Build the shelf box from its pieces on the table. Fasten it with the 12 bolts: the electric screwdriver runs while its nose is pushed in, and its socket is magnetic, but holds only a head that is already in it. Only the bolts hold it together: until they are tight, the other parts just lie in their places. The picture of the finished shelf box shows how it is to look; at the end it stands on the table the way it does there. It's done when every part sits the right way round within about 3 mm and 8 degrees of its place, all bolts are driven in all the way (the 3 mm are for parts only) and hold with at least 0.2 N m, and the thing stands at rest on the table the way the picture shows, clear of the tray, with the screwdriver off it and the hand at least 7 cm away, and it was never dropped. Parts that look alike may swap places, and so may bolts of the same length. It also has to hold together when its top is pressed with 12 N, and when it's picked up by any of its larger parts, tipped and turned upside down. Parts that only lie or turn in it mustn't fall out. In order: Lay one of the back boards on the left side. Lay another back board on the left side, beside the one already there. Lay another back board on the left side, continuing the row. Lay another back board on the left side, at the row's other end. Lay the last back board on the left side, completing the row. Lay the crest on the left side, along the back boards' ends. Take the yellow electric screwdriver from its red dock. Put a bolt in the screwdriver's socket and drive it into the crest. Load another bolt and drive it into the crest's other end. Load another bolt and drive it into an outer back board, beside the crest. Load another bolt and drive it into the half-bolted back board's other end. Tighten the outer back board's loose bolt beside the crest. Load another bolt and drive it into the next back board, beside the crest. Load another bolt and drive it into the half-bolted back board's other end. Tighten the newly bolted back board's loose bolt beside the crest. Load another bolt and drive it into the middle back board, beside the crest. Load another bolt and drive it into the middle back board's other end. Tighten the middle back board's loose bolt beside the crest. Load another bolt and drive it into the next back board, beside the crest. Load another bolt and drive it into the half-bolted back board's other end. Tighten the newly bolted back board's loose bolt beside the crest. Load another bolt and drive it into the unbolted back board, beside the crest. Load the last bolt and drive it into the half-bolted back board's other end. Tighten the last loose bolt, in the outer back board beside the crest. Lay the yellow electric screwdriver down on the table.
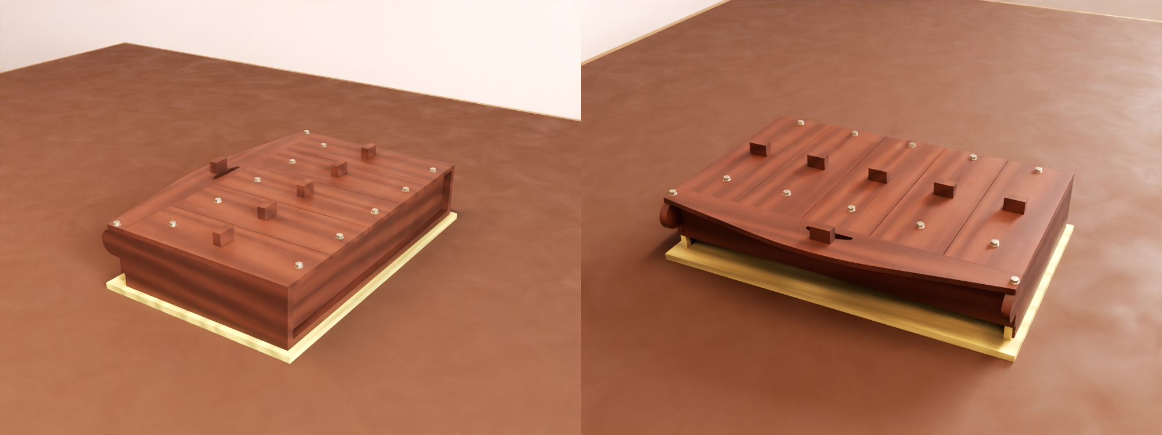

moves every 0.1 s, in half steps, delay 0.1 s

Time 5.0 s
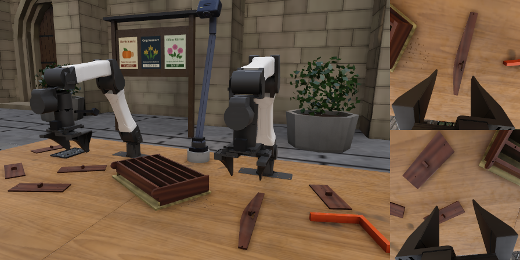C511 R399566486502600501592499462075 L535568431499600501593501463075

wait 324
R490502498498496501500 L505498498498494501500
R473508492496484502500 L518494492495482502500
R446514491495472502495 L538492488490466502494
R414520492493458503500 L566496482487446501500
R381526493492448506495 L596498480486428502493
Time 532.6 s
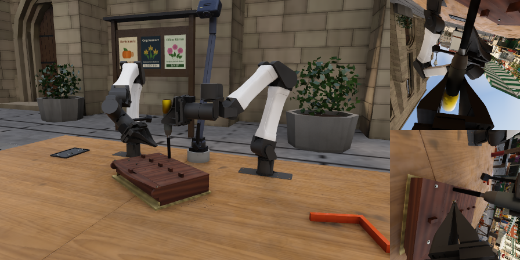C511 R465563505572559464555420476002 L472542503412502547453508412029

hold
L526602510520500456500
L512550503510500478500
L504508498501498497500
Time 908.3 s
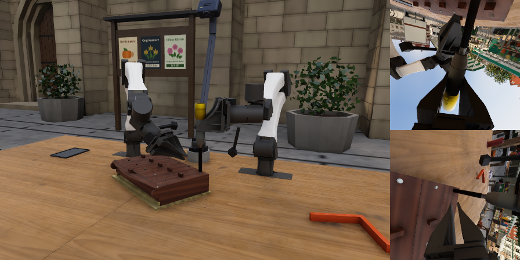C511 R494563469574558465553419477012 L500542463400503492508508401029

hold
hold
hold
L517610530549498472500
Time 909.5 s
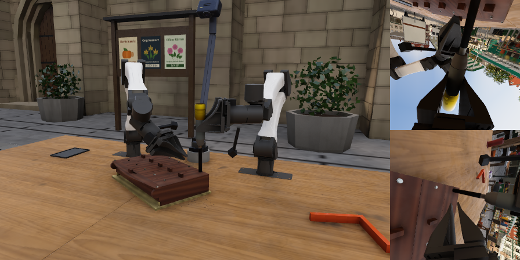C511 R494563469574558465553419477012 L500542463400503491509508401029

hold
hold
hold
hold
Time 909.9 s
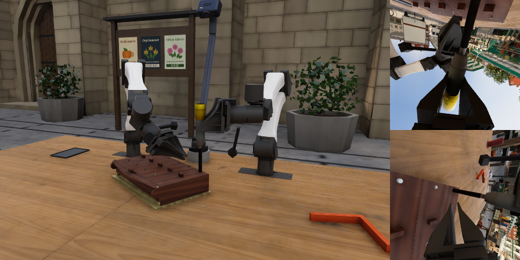C511 R494563469574558465553419477012 L500542463400503491509508401029

hold
hold
hold
hold
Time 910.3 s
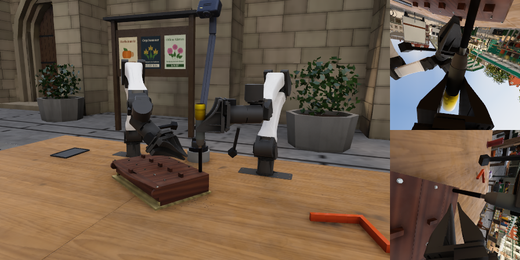C511 R494563469574558465553419477012 L500542463400503491509508401029

hold
hold
hold
hold
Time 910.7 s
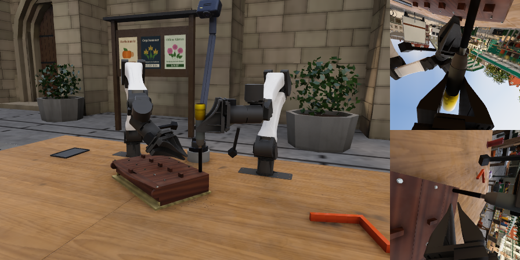C511 R494563469574558465553419477012 L500542463400503491509508401029

hold
hold
hold
hold
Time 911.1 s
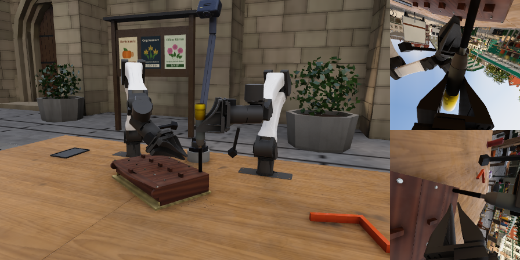C511 R494563469574558465553419477012 L500542463400503491509508401029

L511578521535500480500
L504532509514500492500
L500500504500498500500
L499480503492496506500
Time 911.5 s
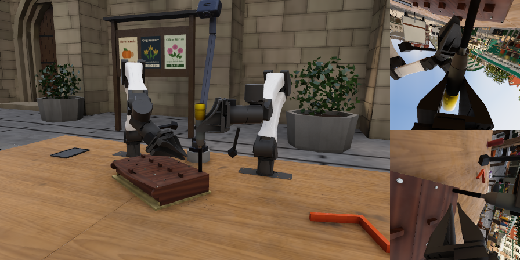C511 R494563469574558465553419477012 L500542464400502491509507401029

L498474501488494507500
L497478499
L497466497484494509500
L495446493479496511500
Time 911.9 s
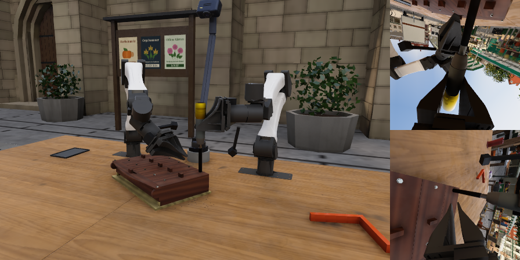C511 R494563469574558465553419477012 L500540464400501490510506401029

L495428493472496517500
L494414492467498519500
L494406492463498521500
L495400493461498521500
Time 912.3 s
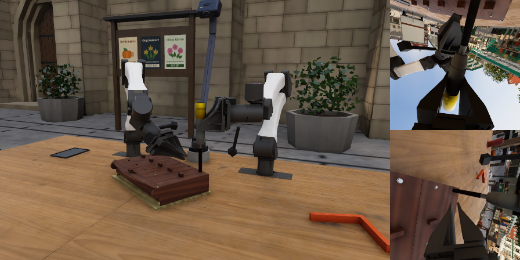C511 R494563469574558465553419477012 L500540464401501490510506401029

L495398493459498522500
L495394493458498523500
L495390493457498526500
L495388493
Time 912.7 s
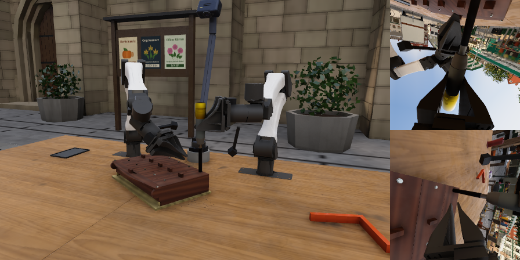C511 R494563469574558465553419477012 L500540464401501490510506401029

L495386493455498526500
L495384493
hold
hold
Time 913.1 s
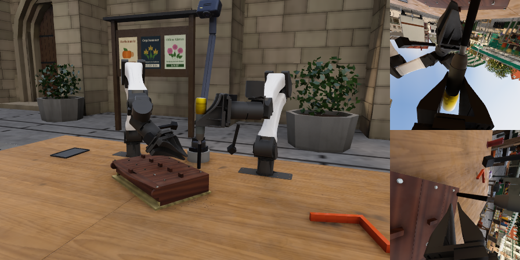C511 R494563469574558465553419477012 L500535463401496490510500401029

L499424503
L505432511473502514500
L509436520475504513500
L513442529476506510500
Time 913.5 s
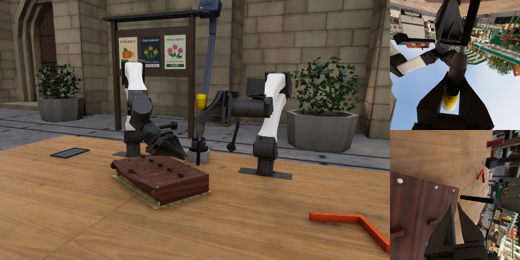C511 R494563469574558465553419477012 L500533464401494490510497401029

L513450529480506509500
hold
hold
hold
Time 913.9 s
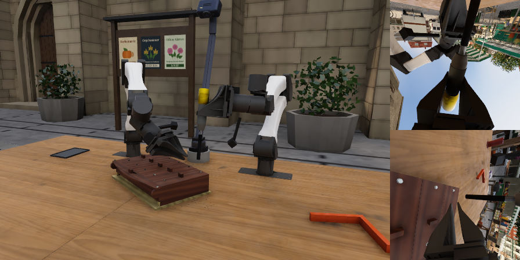C511 R494563469574558465553419477012 L502529467401491492509492401029

hold
hold
hold
hold
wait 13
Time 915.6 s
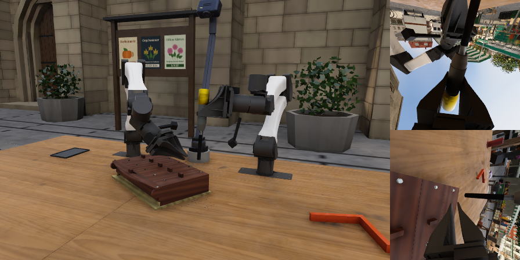C511 R494563469574558465553419477012 L502530467401492493508493401029

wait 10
R496496495500502500500 L497462499485502506500
R484500483501506502500 L489442490481502511500
R466504467503512503500 L474426476478502514500
R445506450503520503500 L457418458480502515500
R418506433506528504500 L437414440479504516500
R394508418506534504500 L418418427480506515500
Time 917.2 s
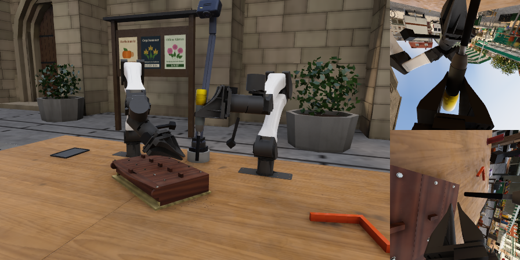C511 R490562466572558462553419475012 L499529464400493494506495400029

R385512417506536504500 L405432417482506514500
R386512424508536503500 L399450413486506513500
R404512440507530501500 L400466417486506513500
R428510455507522501500 L409480426485504511500
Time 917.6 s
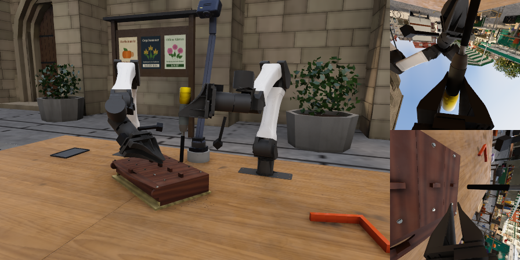C511 R474563455565559451549419467012 L486529454400494499502497400029

R452508471506516499500 L421484441483502512500
R474508481 L441480456483500512500
L458470468481500513500
L472458475
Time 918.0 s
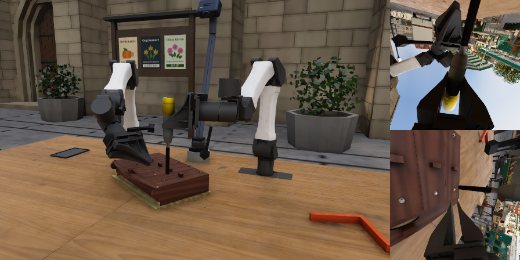C511 R467563451561559447546419464012 L476536446400497501499502400029

R496508491504504500500 L480448480
hold
L485442487
hold
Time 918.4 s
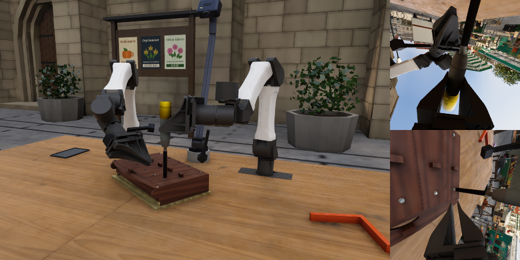C511 R467563451561559447546419463012 L475537445400498501499502400029

L486444489478498514500
L486444489
hold
hold
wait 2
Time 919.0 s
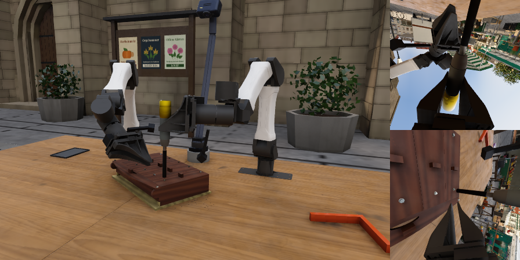C511 R467563451561559447546419463012 L475537445400497501499501400029

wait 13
R497506493 L490452491483500512500
R499498498500500500500 L494466496487504510500
R502494499498498501500 L496478502490506507500
R503494501 L496480502492508506500
L496482500
R500494500
L494480496
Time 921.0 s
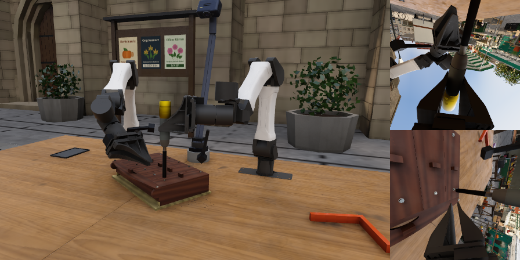C511 R468562451561559447546419464012 L475538445400498502498501400029

hold
L496472495
hold
hold
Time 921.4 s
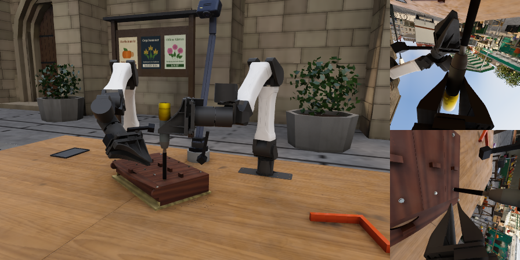C511 R468562451561559447546419464012 L475539445400498503497502400029

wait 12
L496474495490500507500
L498492495497500503500
L498508490502498499500
L503508481500494500500
L506506473500492500500
L505506472498490501500
hold
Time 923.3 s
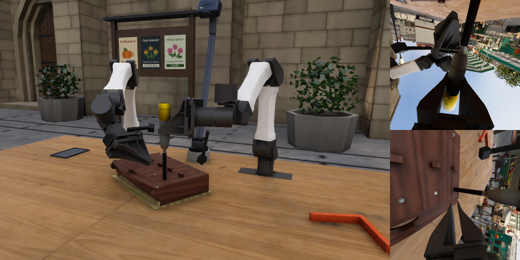C511 R468562451561559447546419464012 L475539445400499503497502400029

hold
L505504476
L505500476
hold
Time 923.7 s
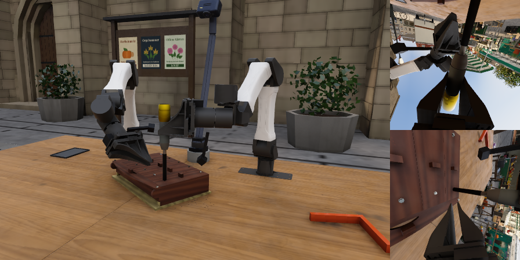C511 R468562451561559447546419464012 L475540444400499502498503400029

hold
hold
hold
hold
hold
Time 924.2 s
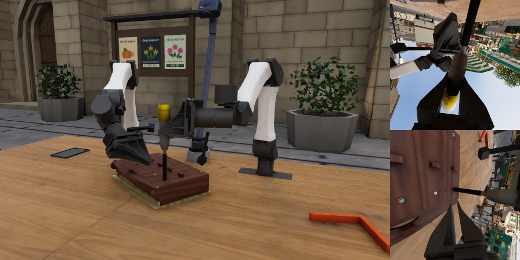C511 R468562451561559447546419464012 L475540444400499502498503400029

hold
hold
hold
hold
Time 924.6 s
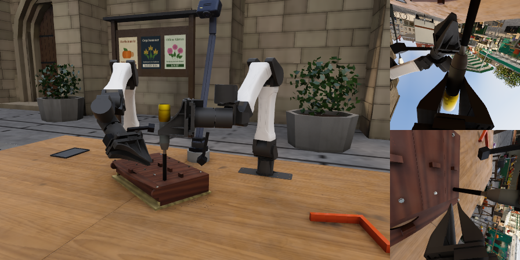C511 R468562451561559447546419464012 L475540444400499502498503400029

hold
hold
hold
hold
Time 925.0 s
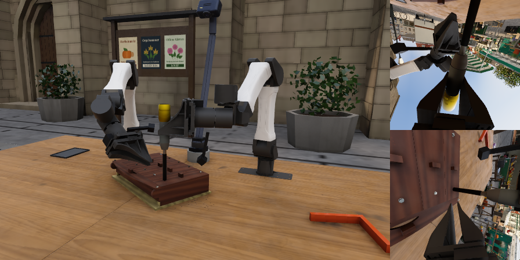C511 R468562451561559447546419464012 L475540444400499502498503400029

hold
hold
hold
L506500478
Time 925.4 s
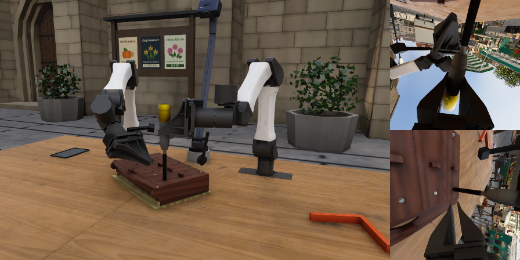C511 R468562451561559447546419464012 L475540444400499502498503400029

L503508488501496497500
L499520498507500495500
L503554507519500487500
L508594514533500477500
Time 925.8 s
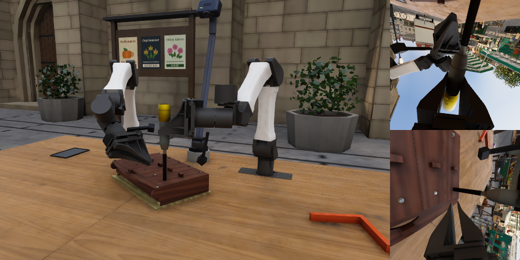C511 R468562451561559447546419464012 L475540445400499503497503400029

L515624520545500467500
L519648524553500461500
L521652528555500461500
L521648528
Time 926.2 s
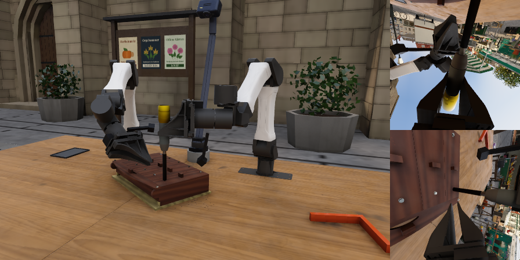C511 R468562451561559447546419464012 L474541445400500503497505400029

L521646528553500461500
hold
hold
hold
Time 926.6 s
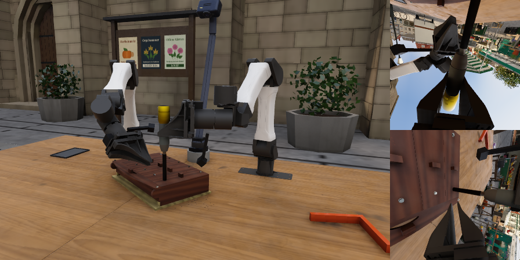C511 R468562451561559447546419464012 L474542445400500503497505400029

L521644528
hold
hold
hold
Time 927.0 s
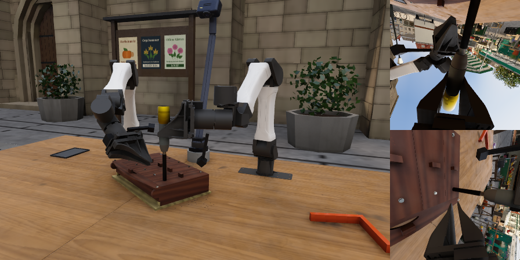C511 R468562451561559447546419464012 L474542445400500503497505400029

L521644528553498461500
hold
hold
L523644527
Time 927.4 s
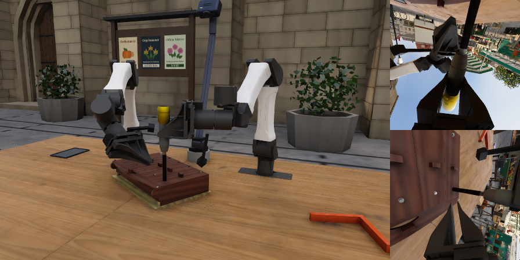C511 R468562451561559447546419464012 L474542445400500503497505400029

hold
hold
hold
hold
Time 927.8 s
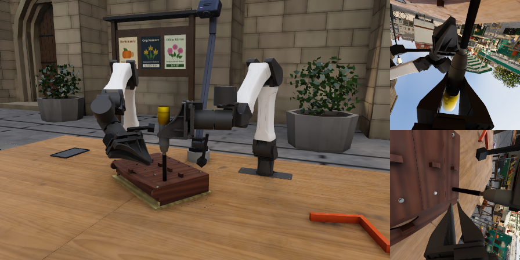C511 R468562451561559447546419464012 L474542444400501502498506400029

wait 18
L521636528549500463500
L514586518531500476500
L506526504509500492500
L503482503495496502500
